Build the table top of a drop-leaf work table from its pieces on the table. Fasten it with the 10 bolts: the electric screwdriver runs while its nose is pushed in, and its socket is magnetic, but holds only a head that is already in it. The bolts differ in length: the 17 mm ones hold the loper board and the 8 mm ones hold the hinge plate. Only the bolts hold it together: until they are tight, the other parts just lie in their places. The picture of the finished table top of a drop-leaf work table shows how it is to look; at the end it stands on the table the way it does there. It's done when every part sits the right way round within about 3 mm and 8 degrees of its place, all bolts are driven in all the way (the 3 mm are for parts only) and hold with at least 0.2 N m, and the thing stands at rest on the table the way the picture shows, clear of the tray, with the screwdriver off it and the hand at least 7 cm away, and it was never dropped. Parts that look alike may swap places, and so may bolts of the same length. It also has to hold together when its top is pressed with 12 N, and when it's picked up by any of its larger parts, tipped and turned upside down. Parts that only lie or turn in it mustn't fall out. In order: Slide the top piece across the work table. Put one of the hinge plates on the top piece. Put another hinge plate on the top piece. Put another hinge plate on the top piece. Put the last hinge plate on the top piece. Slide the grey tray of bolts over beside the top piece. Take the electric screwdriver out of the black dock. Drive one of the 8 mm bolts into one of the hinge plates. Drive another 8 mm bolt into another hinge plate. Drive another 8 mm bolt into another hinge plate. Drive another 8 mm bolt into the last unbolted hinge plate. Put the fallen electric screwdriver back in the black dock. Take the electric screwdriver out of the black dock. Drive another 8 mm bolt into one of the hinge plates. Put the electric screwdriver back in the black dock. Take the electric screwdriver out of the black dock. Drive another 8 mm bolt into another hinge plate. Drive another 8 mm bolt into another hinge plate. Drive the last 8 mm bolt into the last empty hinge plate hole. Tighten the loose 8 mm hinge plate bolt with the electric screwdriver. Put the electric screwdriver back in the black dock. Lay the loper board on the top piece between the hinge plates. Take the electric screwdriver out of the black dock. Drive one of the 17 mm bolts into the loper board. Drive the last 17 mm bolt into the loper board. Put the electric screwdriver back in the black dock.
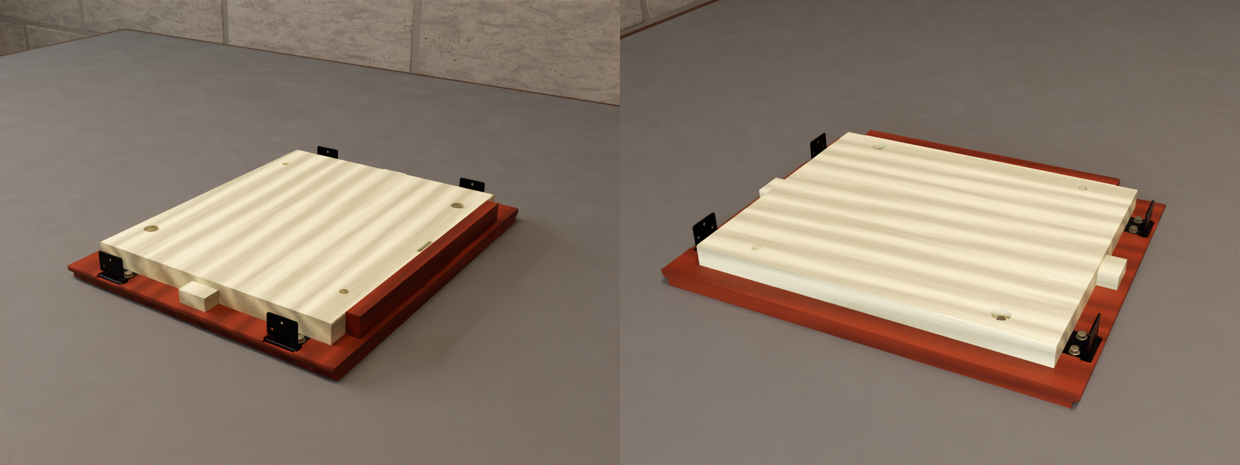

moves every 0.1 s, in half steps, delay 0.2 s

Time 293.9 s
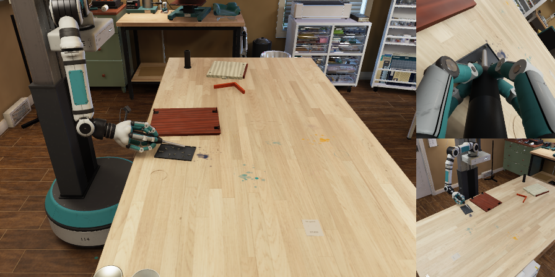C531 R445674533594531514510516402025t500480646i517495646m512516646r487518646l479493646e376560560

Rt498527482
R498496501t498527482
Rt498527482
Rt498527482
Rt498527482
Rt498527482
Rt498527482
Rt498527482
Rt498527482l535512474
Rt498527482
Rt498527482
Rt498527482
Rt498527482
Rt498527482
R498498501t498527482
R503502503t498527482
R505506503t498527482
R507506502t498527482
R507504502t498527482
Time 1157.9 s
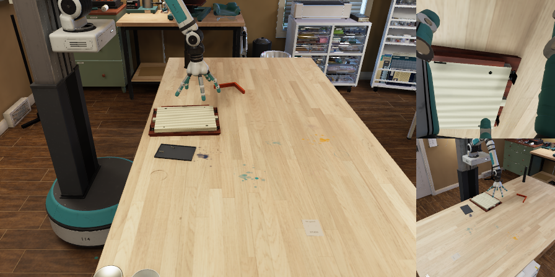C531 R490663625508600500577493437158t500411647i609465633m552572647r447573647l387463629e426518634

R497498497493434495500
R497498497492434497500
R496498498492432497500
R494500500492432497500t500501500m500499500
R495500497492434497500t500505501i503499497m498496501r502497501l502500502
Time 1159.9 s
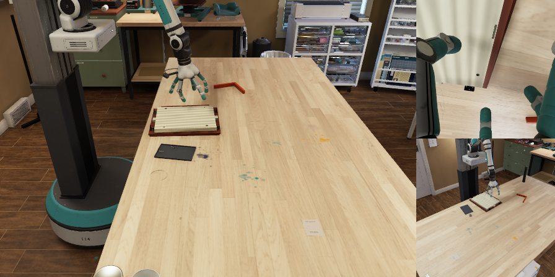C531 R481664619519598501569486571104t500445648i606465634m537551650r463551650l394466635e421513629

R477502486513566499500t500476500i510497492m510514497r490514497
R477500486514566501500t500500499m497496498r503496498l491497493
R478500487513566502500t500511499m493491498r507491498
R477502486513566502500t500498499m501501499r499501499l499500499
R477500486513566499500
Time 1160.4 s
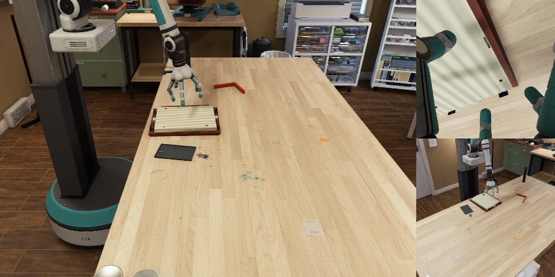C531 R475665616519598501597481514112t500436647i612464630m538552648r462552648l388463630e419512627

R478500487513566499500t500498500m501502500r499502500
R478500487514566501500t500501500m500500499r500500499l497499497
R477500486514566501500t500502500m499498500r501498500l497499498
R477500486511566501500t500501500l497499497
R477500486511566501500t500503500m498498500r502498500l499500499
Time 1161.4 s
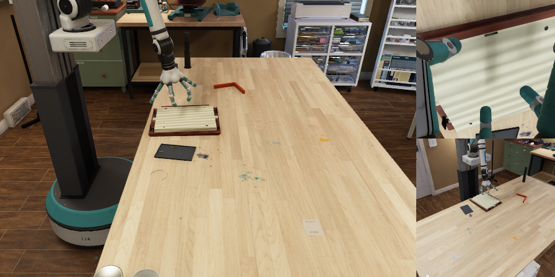C531 R463665608519598502540494408097t500444646i611464630m533546646r467546646l388464630e416510621

R477500486514566501500t500490503m504506502r496505502
R477500486514566501500
R478500487511566501500t500502501m499499501r501499501
R478500487511566501500t500502500m499498500r501499500
R477500488514566501500t500502500r501498500
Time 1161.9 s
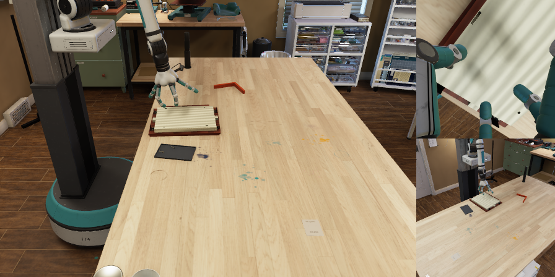C531 R458666605519598502484505401081t500451646i612464630m528539646r472539646l387464629e414509618

R475500487514566501500t500501500
R477502486511566501500t500508499i499500501m496495499r504495499l502500501
R478502487511566501500t500518495i496501503m491487496r509487496l504501504
R478502490513566499500t500520493i493502506m489485495r511485495l506502505
R477500488513566499500t500524489m486481492r514481491l506502505
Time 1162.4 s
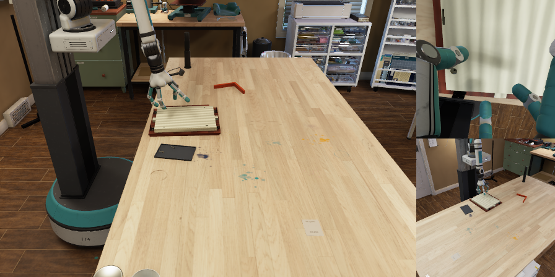C531 R452666601519598501424515437075t500455646i613464629m527537646r473537646l388464630e412508615

R475500487513566502500t500511494i494502505m493490495r507490494l506502505
R477502488513566502500t500507494i494502505m494492494r505493494l506502505
R477502488513566499500t500485503i507498494m505507494r495507494l493498494
R477502488513566499500t500485499i508497493m507510496r493510497
R478500487513566502500t500491498m505507497r495507497
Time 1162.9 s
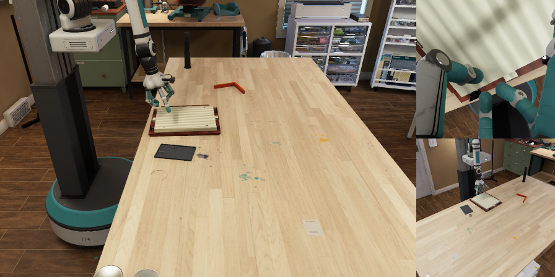C531 R447667598519598501402519490025t500482636i605466636m513517639r488517638l395466636e409508612

R478500487513566502500t500498496i503499497m502503499r498503499
R478500487511564501500m499499499r501499499
R477500488513564499500t500498500i501500499r500499500
R477500488513564499500t500503498i499500501m497496498r503496498l502500501
R478502487511562501500t500510494i494502505m494492495r506492495l505501504
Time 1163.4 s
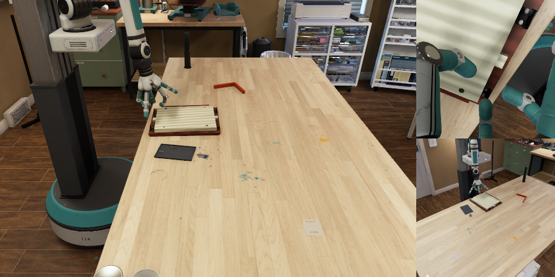C531 R441667594519598501419515557044t500469633i612464630m517524633r483524632l388464630e407508609

R482504489510554502500t500511493m494491494r507491494l506502505
R486510493508540501500t500515491i494502505m491488492r509488492l506502505
R489510496506524500500t500510495i494502505m494491495r506491495l506502505
R493504498501510502500t500505499i494502505m497496499r503496499l506502505
Rt500490509i508497493m507509508r493509508l492498493
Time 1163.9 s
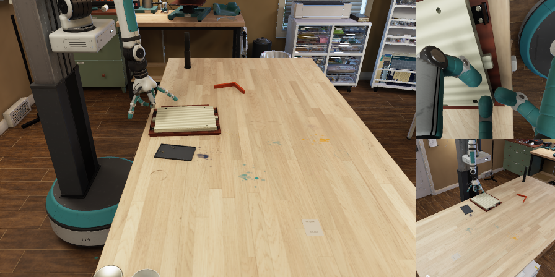C531 R436669591519598501459507591019t500481626i607465634m510514627r490514626l393465634e405508605

R500498500500500500500i509497492
hold
Ri504499497r498504502
Rl499499499
hold
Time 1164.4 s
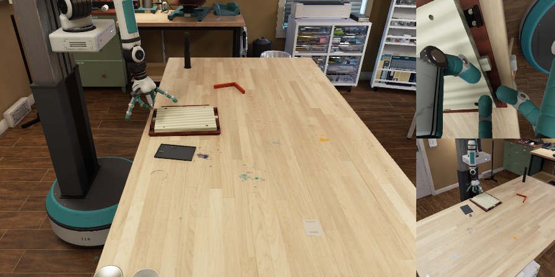C531 R436670591519598501464505593030t500476632i611464631m514518632r486518632l388464630e405509604

R498502501
R498506501
R497508500
hold
hold
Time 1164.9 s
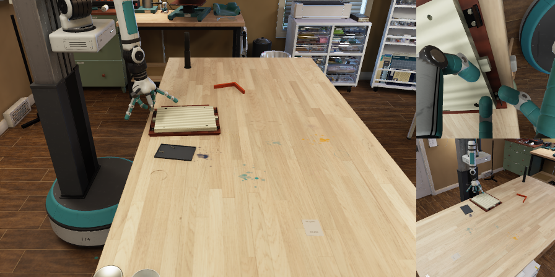C531 R436671591519598501464505593033t500475633i613463629m514519633r486520632l387463629e406510604

hold
R498498501
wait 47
R498500501
R500508500
R500518500
R501532502
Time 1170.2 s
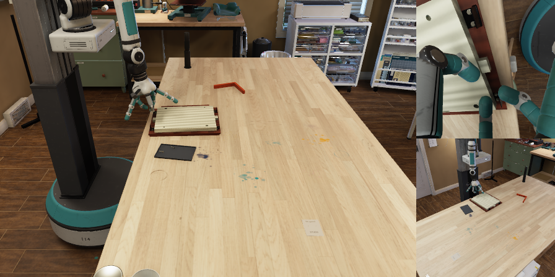C531 R435671591519598501464505593033t500475633i613463629m514519633r486520632l387463629e406510604

R501542502499502498500
R501544502
R501538502
R500528500
R499518498
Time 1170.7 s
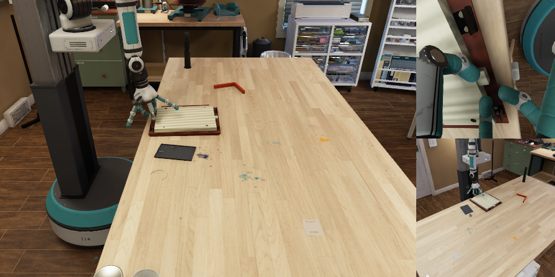C531 R436681591519598501465506593033t500475633i613463629m514519633r486520632l387463629e412519600

R497514500
R498514501t500502500m499499500r501498500
R501512502t500500501m499500500r499500500
Rt500504498i497501502m497497498r501497498l502501502
Rt500507496i494502505m496494496r503494497l504502504
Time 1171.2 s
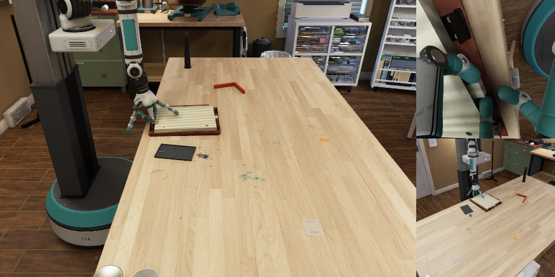C531 R436686591519598500465506593031t500477632i613463629m514519633r487520632l387463629e414523598

Rt500508495i494502505m495493495r504493496l506502505
Rt500506497i494502505l506502505
Rt500506497i494502505m498497498r503494497l506502505
Ri494502504m499498500l506502505
Ri494502504l506502504
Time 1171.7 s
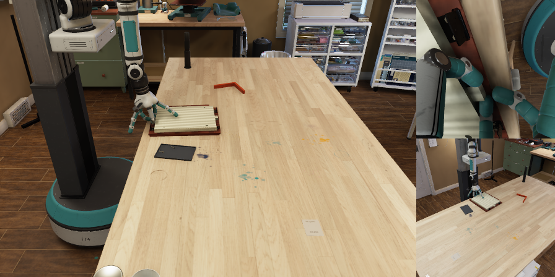C531 R436687591519598501465506593021t500481630i606465634m509513628r489517631l393465634e415524598

Ri494502504r504493497l506502504
Rt500506496i493502504m499499500r504492496l506502504
Rt500507496i493502504l506502504
Ri493502504m499499500l506502504
Ri494502503r504491496l506502504
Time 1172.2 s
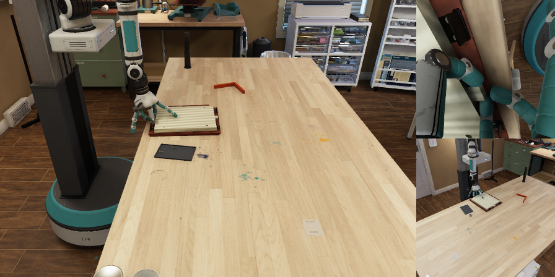C531 R436687591520598501465506593019t500482631i597468641m508511628r489518631l396466636e414524598

R501500502r504491495l507502504
hold
hold
hold
Rl506502504
hold
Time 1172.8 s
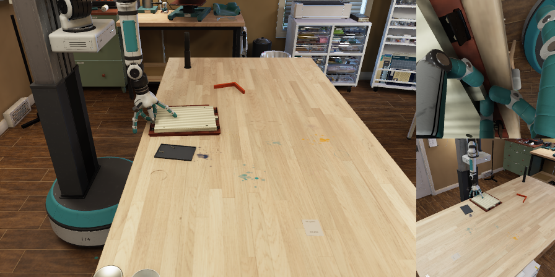C531 R436687591520598501465506593018t500482631i589471645m507510628r489518632l398467637e414524598

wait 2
Rl507502504
hold
R501498502
R501494502l506502504
R501490502t500508495m499499499r504490494
R501488502r504489494
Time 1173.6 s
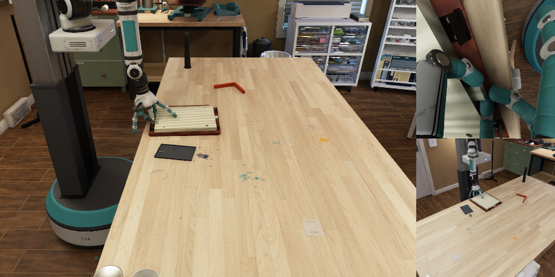C531 R436686591520598501465506593018t500482631i589471645m507510628r489518632l399467638e414524598

R500486503l506502504
R500488506t500508495m499499500l506502504
R498486507500502500500l506502504
R497490508m499499500r505488492l507502504
R497494508500502500500t500509494m499499500r505487492l507502504
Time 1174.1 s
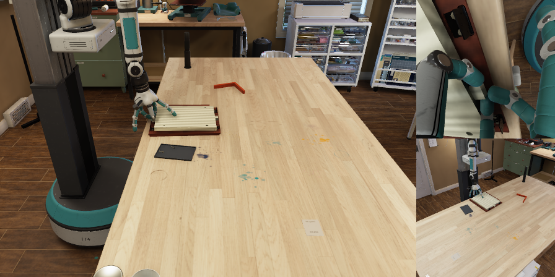C531 R436684592520598501465506593017t500483632i589471645m506509627r489518633l402469640e414522599

Rl507502503
hold
Rt500509493l506502503
Rl505501503
hold
R497498500500500503500
hold
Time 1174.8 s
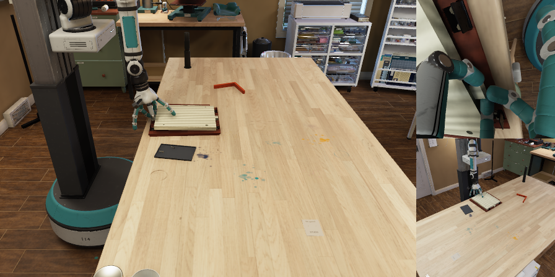C531 R436683593520598501466506594015t500483633i589471645m505508627r489518634l406469643e413521600

Rr505486491
Rt500510493m499499500
hold
Rr505486490
hold
R497498503
hold
Rr505485490
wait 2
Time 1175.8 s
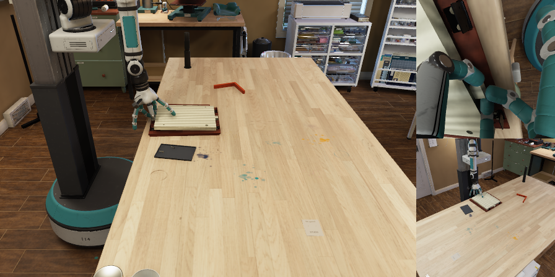C531 R436683593520598501466506594014t500483634i589471645m504507627r489518634l406469643e413521600

hold
hold
hold
hold
hold
Rr505485489
hold
hold
hold
hold
hold
hold
hold
hold
hold
Rt500509493
hold
hold
hold
hold
hold
Rr505484489
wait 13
R498500501
R498504501
R498508501
R498508501
R498508501
R498508501
R497506503
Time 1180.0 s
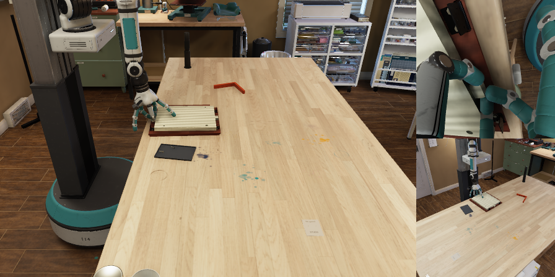C531 R436685593521598501466506594014t500483634i589471645m504507627r489518634l405469642e414522599

R497506503
hold
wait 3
R497508503t500506495r504490493l504501502
Rt500502499r501497499l501500500
Rt500499500r500501500l501500500
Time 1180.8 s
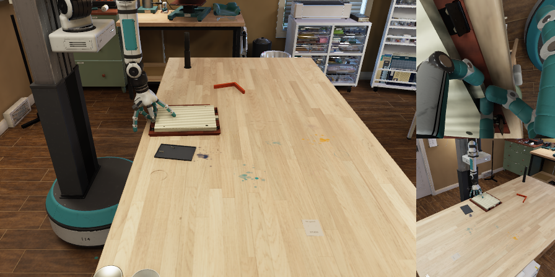C531 R436685593522598501466507594014t500483634i589471645m504507627r489518634l405469642e414523599

Rm501501500
Rt500499500r499501500l501501501
Rt500499500m501502500r499501500l501501501
Rt500496500m503504501r497504500
Rt500492499i510497495m507509502r495506499l497499498
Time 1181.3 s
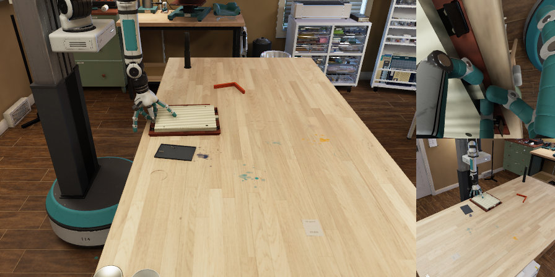C531 R436686593521598501467507594017t500481634i589471645m505508627r489519634l402468640e415523599

Rt500492499i513496492m507509504r494505499l492498495
Rt500494499i513496492m506508504r497501499l492498495
Rt500496499i513496491r500499500l489497491
Rr500498500l493498494
Rt500500501i509497493
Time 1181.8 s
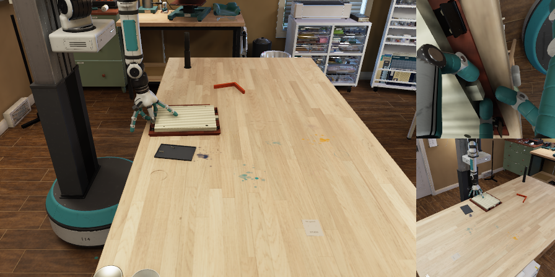C531 R436686593520598501467506594035t500474632i602467638m513518631r484523633l393465634e415524599

Rt500501500
R502498499t500505499i500500499m498498499r502497498l503501502
R500492500t500508496i496501503m496495497r504494496l506502505
R501484502t500508496i494502505m496494496r504493496l506502505
R498474501t500505498i494502505m498497498l506502505
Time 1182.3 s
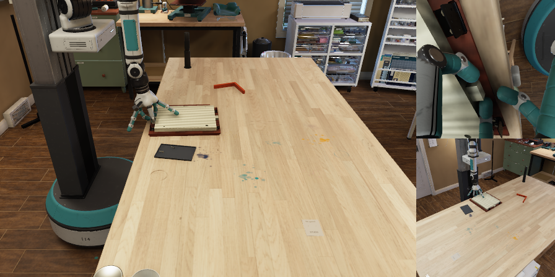C531 R436686593519598501467506594031t500476631i610464631m513518631r486521632l389464631e415524599

R497464500t500495504i499500501m504505503r498502503l501500501
R496452501i507498494l493498495
R498448501
R498456501
R497470503i502499498l498499498
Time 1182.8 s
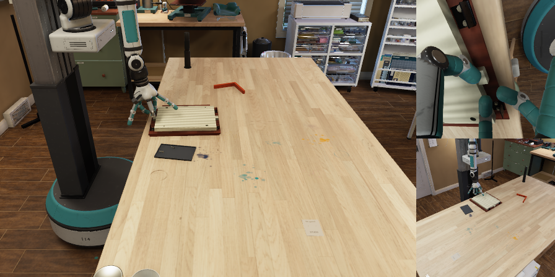C531 R436677593519598501466506594030t500477632i610464632m513519632r486519632l391465632e411516602

R498486501
hold
hold
hold
hold
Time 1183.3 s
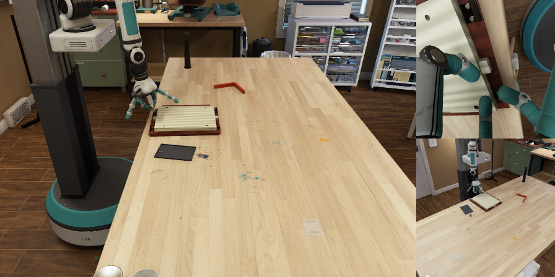C531 R436672593519598501466506594033t500476633i613463629m514520632r486519633l387463629e408510605

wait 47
Rt500496504i498501502m503503504r497504504l502501502
Rt500480513i491503508m512517513r488517513l509503508
Rt500461516i481506514m526536517r474536517l519506514
Rt500446509i477508514m533545509r467545509l523508514
Rt500457501i481506510l519506510
Rt500474497m515520496r485520496
hold
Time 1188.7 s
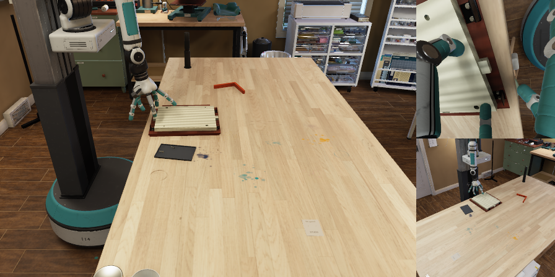C531 R436672593519598501466506594093t500446648i600467639m532545649r468544649l400467639e408510605

hold
hold
Rr500501500
R498494501499496498500
R500486503497486500500r501500500
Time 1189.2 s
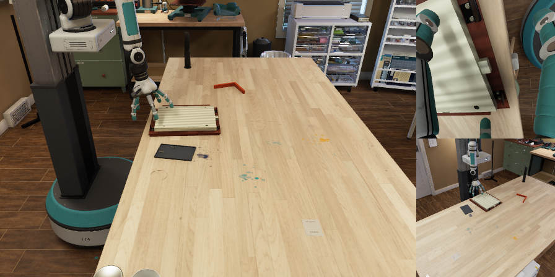C531 R436672593519598501466506594158t500410647i586472646m553572646r447572647l414472646e408510605

R500480506496472501500t500502500i498501500m499499500r501499500l501501500
R501480510491454502500t500505502i492503503m495494503r504494503l508503503
R502484511489442502500t500513503i481506505m488484505r511485505l519506505
R503488513489436502500t500523504i466511505m479471505r521471505l534511505
R505490512489434502500t500521503i469510503m481474503r519473503l531510503
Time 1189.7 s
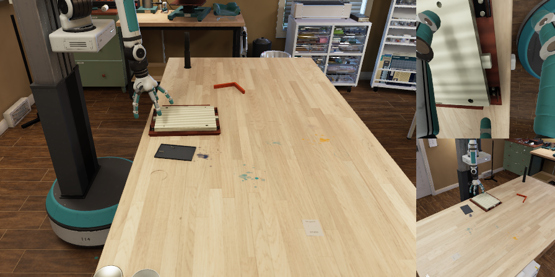C531 R437668594518598501447509584158t500412647i583473647m552571647r448571647l416473647e406508607

R503492513490434504500t500523500i466511497m479472497r521471497l534511497
R502494511490434504500t500511499i485505497m491487497r509487497l515505497
R504496510490432504500t500480495i531490495m519526495r481526495l469490495
R505496512490432504500t500495497i517494497m510514497r490514497l483494497
R503496513491434502500t500499496i513496496m508511496r492511496l487496496
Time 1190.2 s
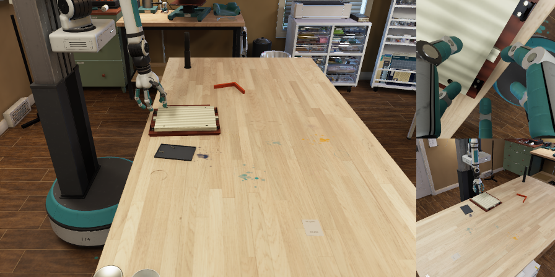C531 R438666598515599501408514536077t500444651i539487649m524534650r475534650l461487650e406506611

R503496513491434502500t500511498i495501497m497496497r503496497l505501497
R503496513491434502500t500502499i501500499m501501499r500501499l499500499
R503496513491432502500t500495500i505498500m503505500r497505500l495498500
R503496513491432502500t500491500i509497500m506508500r494508500l491497500
R503496513493434504500t500498500i502499500m501502500r499502500l498499500
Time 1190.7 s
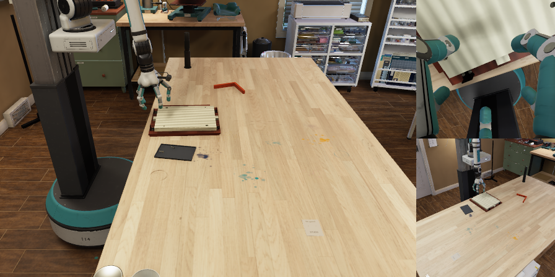C531 R440665601512599501405512473106t500439646i558481646m536549647r464549647l442481646e408505614

R504496510494434502500t500498500i502499500m501502500r499502500l498499500
R504496510494434502500t500499500i502500500m501501500r499501500l498500500
R503496513494434502500t500495500i505499500m503504500r497504500l495499500
R503496513494434502500t500499500i502500500m501501500r499501500l498500500
R505496512494434502500t500499500m501501500
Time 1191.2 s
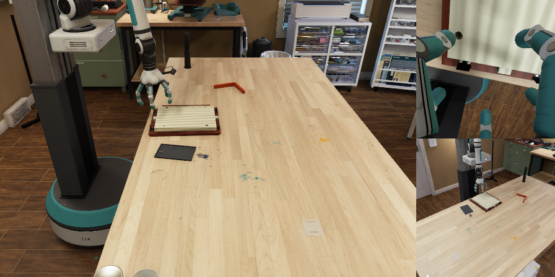C531 R441665604509600500440506420119t500432647i564479646m539555647r461555647l436479647e409505617

R505496512494432502500t500502500i498500500m499498500r501498500l502500500
R505496512495432504500t500506500i495502500m497496500r502497500l505501500
R505496512497434503500t500513500i485505500m491488500r508489500l514504500
R503498513497434503500t500521499i473509498m484477498r516478498l527509498
R503498513497432503500t500521498i473509497m483477497r517477497l527509497
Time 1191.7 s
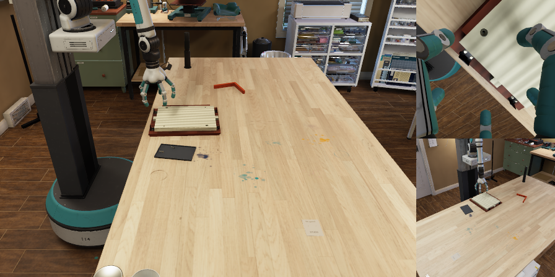C531 R442664608506600500500500400120t500432647i565479646m540555647r460555647l435479647e410505620

R503496513497432503500t500493500i509497500m505507500r495506500l492498500
R502496511497434503500t500486501i517494501m510514501r490513501l484495501
R502496511497434503500i517494501
R505496512498432504500t500505500i498501500m499498500r502498500l502500500
R505496512498432504500t500505500i497501500m498497500r502498500l503501500
